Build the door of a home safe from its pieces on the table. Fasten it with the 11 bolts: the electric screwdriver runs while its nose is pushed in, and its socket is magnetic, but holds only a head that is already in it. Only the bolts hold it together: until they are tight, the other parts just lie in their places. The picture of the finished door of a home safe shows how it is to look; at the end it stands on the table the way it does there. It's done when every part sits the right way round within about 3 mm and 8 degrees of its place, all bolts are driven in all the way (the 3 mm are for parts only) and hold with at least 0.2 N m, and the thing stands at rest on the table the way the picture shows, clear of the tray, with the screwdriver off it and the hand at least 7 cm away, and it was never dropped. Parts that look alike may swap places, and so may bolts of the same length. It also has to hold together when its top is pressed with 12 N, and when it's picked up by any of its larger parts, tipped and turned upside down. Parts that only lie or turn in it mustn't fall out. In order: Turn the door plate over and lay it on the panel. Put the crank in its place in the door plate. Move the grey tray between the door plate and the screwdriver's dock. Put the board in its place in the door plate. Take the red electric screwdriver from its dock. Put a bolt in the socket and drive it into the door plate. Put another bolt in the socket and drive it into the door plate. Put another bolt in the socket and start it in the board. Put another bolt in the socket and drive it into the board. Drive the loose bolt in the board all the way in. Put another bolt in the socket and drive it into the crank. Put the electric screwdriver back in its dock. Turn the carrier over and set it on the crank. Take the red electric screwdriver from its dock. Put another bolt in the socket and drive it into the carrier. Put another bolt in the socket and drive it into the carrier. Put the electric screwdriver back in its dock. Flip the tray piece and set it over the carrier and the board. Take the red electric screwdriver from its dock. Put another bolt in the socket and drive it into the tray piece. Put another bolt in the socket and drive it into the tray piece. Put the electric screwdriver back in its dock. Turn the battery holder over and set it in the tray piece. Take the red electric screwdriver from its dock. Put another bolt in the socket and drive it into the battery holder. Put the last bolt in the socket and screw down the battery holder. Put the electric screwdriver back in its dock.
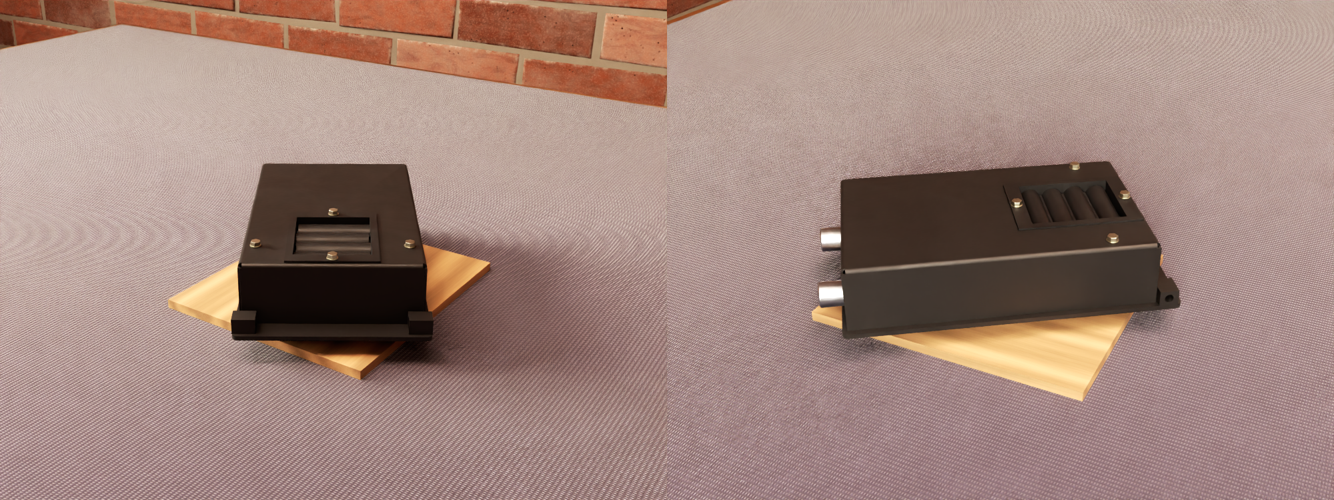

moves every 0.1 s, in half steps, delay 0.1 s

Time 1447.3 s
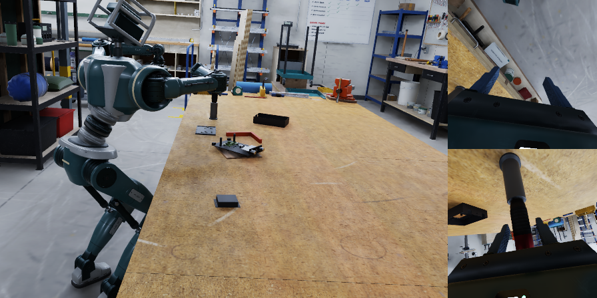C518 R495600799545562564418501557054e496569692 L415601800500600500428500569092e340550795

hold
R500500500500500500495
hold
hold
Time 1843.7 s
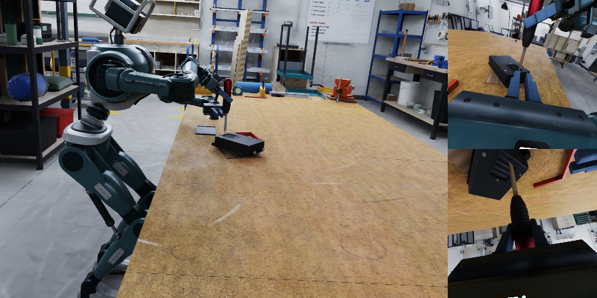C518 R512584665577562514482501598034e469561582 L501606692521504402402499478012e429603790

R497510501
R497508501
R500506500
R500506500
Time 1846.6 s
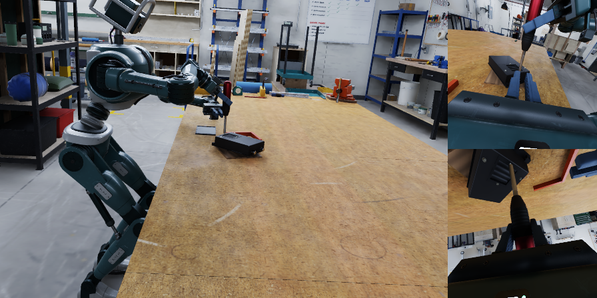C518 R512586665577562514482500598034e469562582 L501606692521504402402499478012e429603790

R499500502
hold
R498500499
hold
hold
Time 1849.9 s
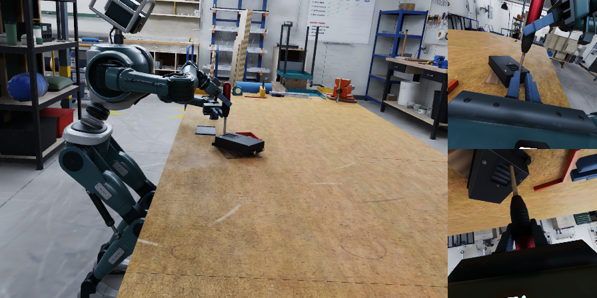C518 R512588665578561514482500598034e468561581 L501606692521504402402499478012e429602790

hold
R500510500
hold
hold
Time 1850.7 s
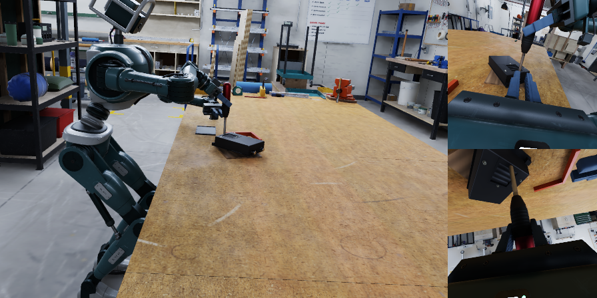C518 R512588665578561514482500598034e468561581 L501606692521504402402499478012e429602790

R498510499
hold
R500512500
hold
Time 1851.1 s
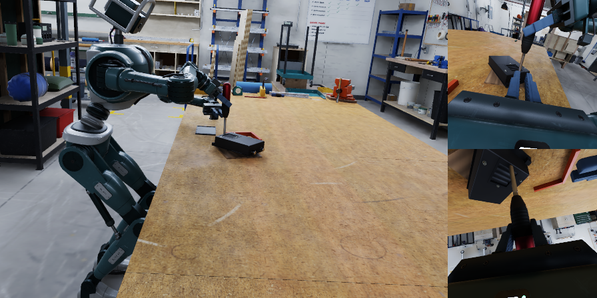C518 R511588665578561514482500598034e468561581 L501606692521504402402499478012e429602790

hold
hold
hold
hold
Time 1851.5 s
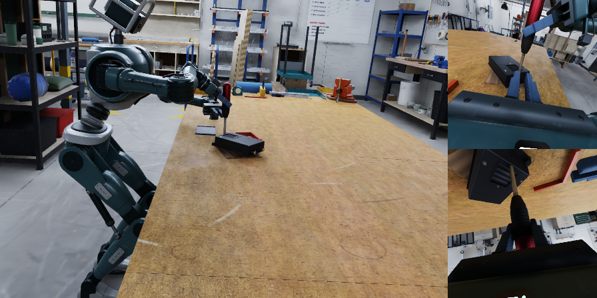C518 R512588665578561514482500598034e468561581 L501606692521504402402499478012e429602790

hold
hold
hold
hold
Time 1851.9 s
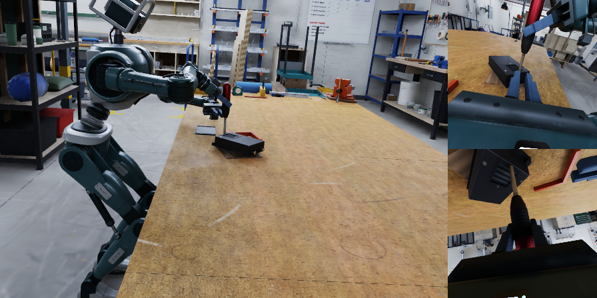C518 R512588665578561514482500598034e468561581 L501606692521504402402499478012e429602790

hold
hold
hold
Re498484499
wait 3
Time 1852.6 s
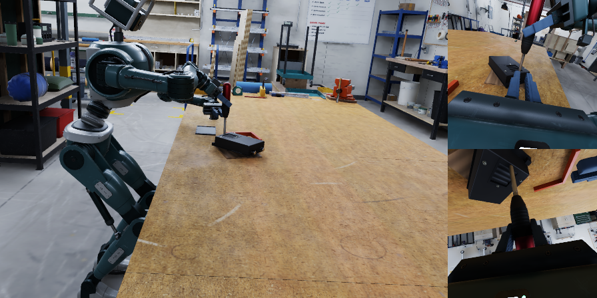C518 R512588665578561514482500598034e468559581 L501606692522504402402499478012e429601789

hold
hold
hold
hold
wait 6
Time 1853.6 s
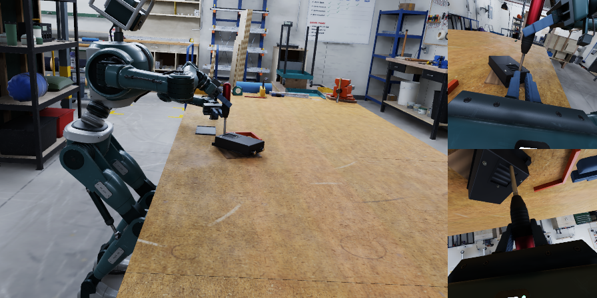C518 R512588665578561514482500598034e468559581 L501606692521504402402499478012e429601789

hold
hold
hold
hold
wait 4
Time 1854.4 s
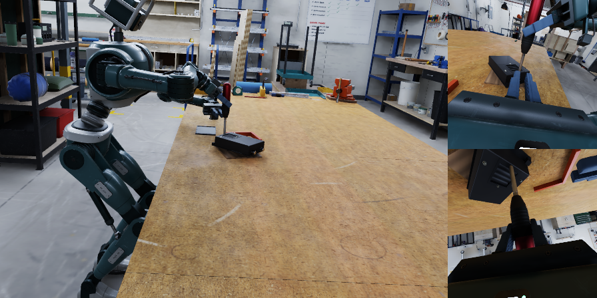C518 R512588665578561514482500598034e468559581 L501606692521504402402499478012e429601789

hold
hold
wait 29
R500508500 L499502504506500494500
R500506500 L498502513515502488500
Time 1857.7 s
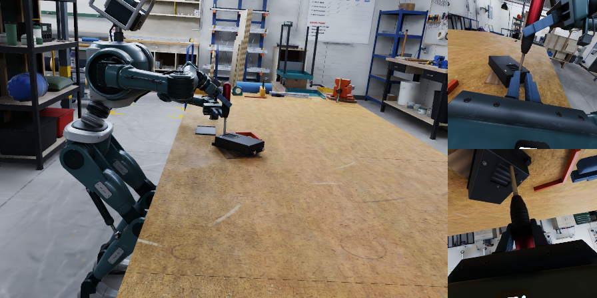C518 R512588665578561514482500598034e468559581 L501606692521504402402499478012e429601789

R500502500 L498500525529504478500
R500500500 L496500536542508470500
R500496500 L495498547549512466500
R500494500 L493498553554516462500
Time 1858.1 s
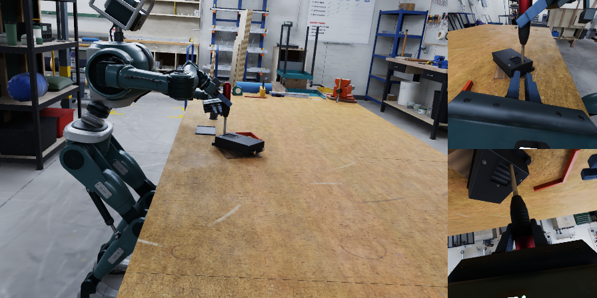C518 R512587665578561514482500598034e468558581 L500606700520528406404526488012e429590796

R500494500 L492500555557522461500
R499490497 L494500556560528461500
R498488499 L495500559559534462500
R498486499 L493500560559538465500
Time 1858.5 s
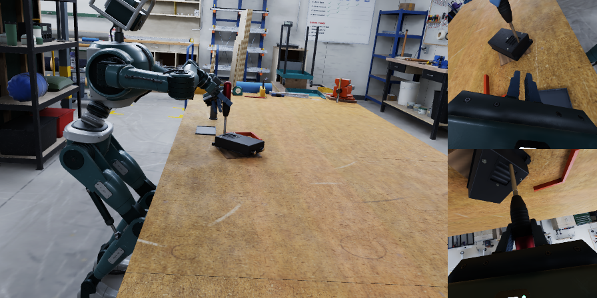C518 R512586664577562514482500598034e468558581 L499606710516557420415549518012e430581799

R502480501 L492498562559542469500
R505470503 L492494562557546473500
R515462510 L492494562555548479500
R527458518 L493496560556552484500
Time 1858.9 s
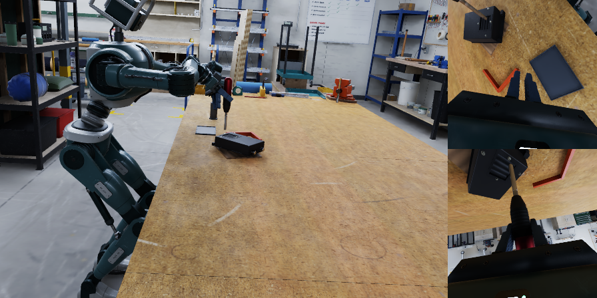C518 R513580665577562514482500598034e469554582 L497605726509586451444546569012e435572799

R547462527 L493496560553552489500
R564468533 L492494559548552493500
R576478541 L492494555544550498500
R583484545 L491494549540546500500
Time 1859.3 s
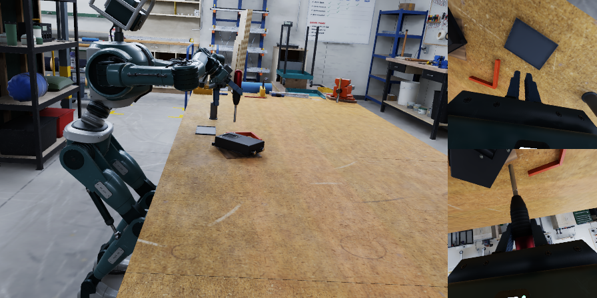C518 R527574673577562514482500598034e472551591 L496603739502599483480517596012e441568797

R584488546 L495494537531534501500
R583486548 L496496524521522502500
R578488545 L499498512511510502500
R571490538
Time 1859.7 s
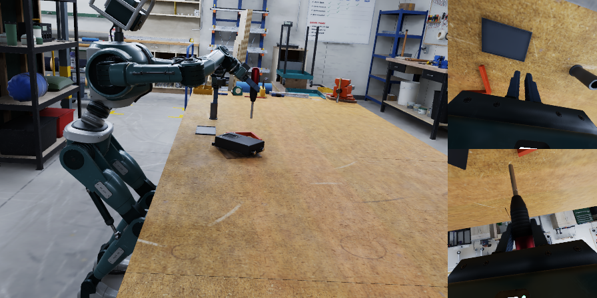C518 R543572681577562514482500598034e476550601 L495602745500600500497500600012e443566796

R550492526
R529492514
R513494506
hold
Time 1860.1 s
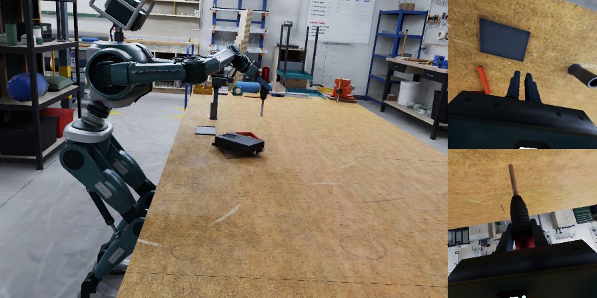C518 R553570686577562514482500598034e477549612 L495602745499600500498500600012e443566795

hold
hold
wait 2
B500500507
B500500523
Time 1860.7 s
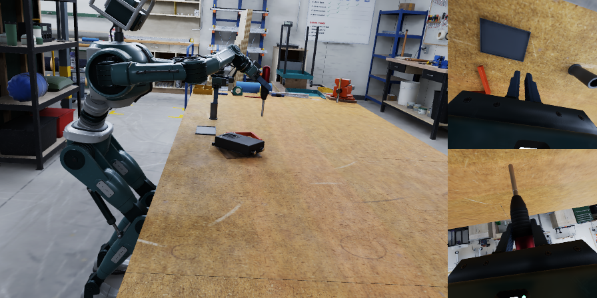C518 R553571687577562514482500598034e477549612 L495602745499600500497500600012e443566795

B500499540
B500499549
B500499545
B500500530
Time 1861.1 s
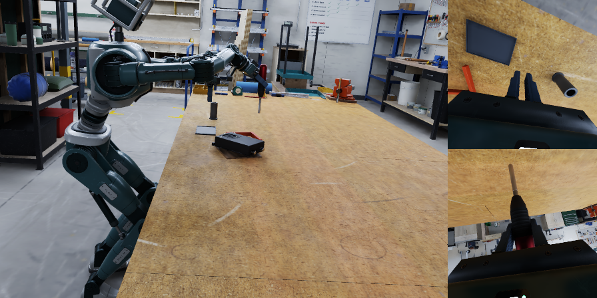C518 R550571706575562524470500595034e483549621 L486602757499600500485500599012e431566800

B500500515
B500500515
B500499530
B500499544
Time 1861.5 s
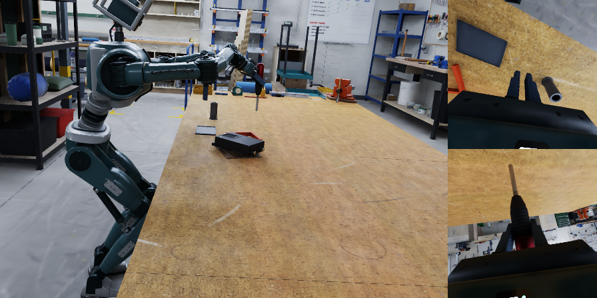C518 R547571719573562530462500593034e488549631 L479602764499600500478500597012e418566804

B500500548
B500500539
B500500521
B500500513
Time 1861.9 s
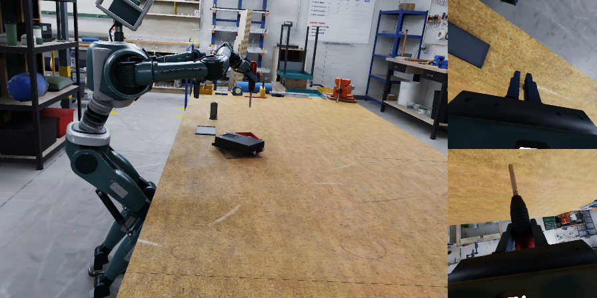C518 R541571737569562537452500588034e492549641 L469602774499600500467500594012e405566806

R501498498 B500499522
B499499538
B499499548
B500500545
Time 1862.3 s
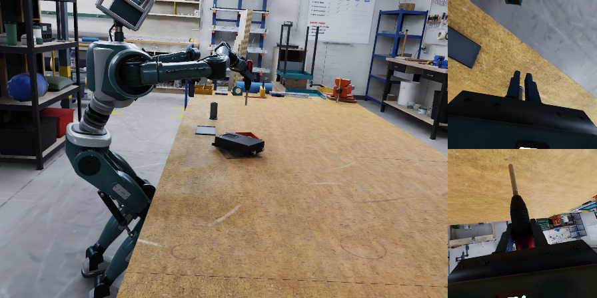C518 R535571749566562543445500584034e494549649 L460602780499600500459500591012e395566807

B500500532
B500500515
B500500515
B500499529
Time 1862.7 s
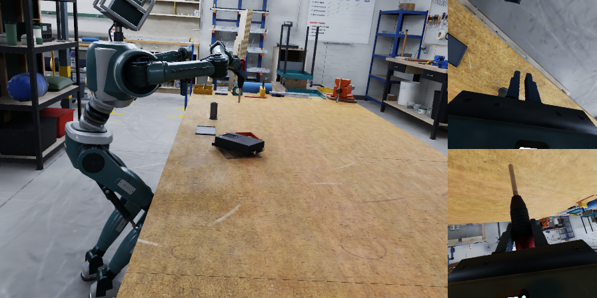C518 R528571761562562548438500579034e496549660 L451602786499600500452500587012e382566807

B500499544
B500499548
B499500539
B499500522
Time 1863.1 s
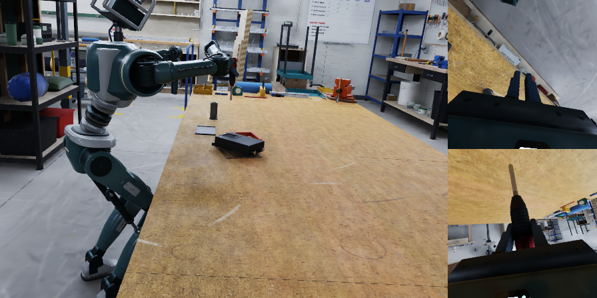C518 R516571778555562556429500570034e497549672 L436602793499600499441500581012e367566805

B500500513
L501500498 B500500521
B500500537
B500499547
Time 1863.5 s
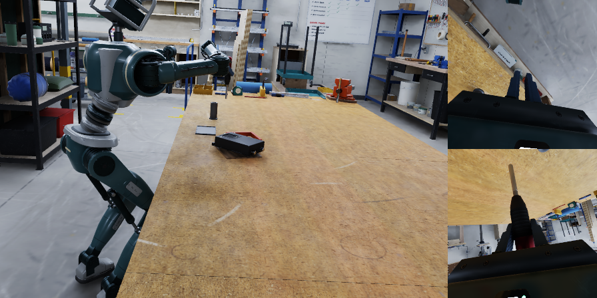C518 R508571788550562560423500564034e497549683 L426602796499600500434500576012e354566802

B500499545
B500500530
B500500512
hold
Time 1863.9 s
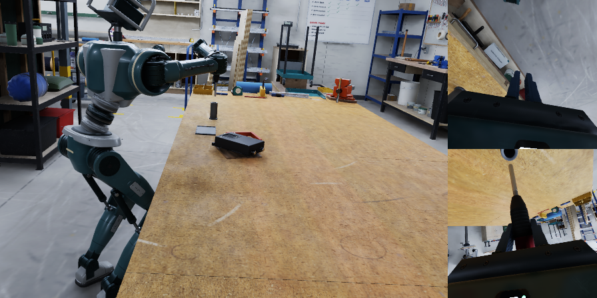C518 R496571799545562564418500557034e495549693 L414602800500600499428500569012e342566799

hold
hold
hold
hold
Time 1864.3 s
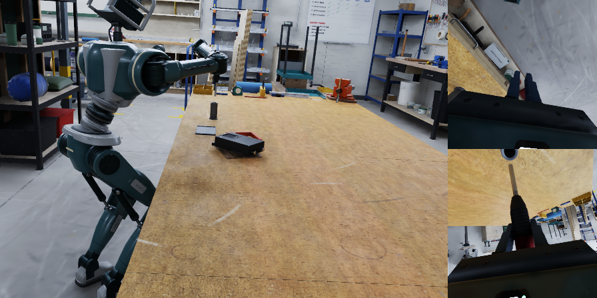C518 R496571799545562564418500557034e495549692 L415602800499600499428500569012e342566799

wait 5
R498500499
R497510501
R497524501
R496544502
R497558501
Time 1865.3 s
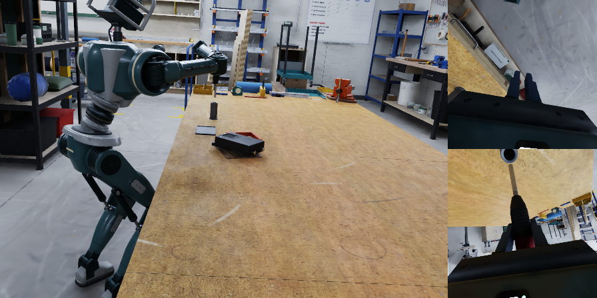C518 R496573799545562565418500557034e496550693 L415602799499600499428500569012e342566799

R499564502
R501564503
R500564500500498500500
R498558499
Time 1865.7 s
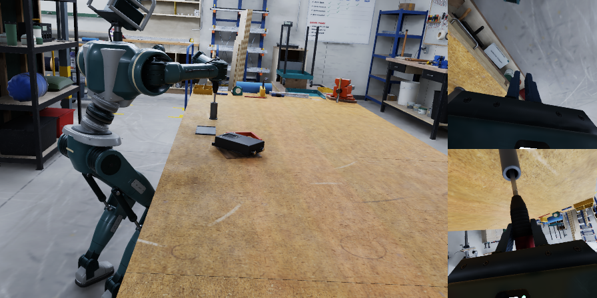C518 R496587800545562565418500557034e496557693 L415602799499600499428500569012e342566799

R499542497
R498524496
R499508497
hold
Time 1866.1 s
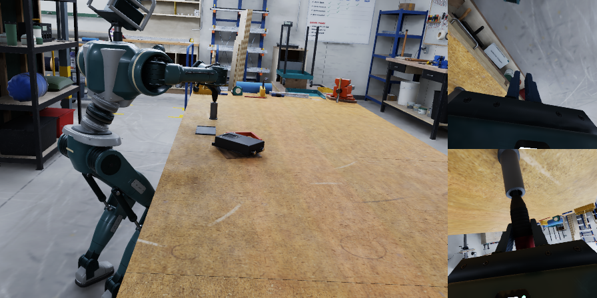C518 R496597799544562565417500556034e496562692 L415602799499600499428500569012e342566799

hold
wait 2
R498500499
R498504499
R498508499
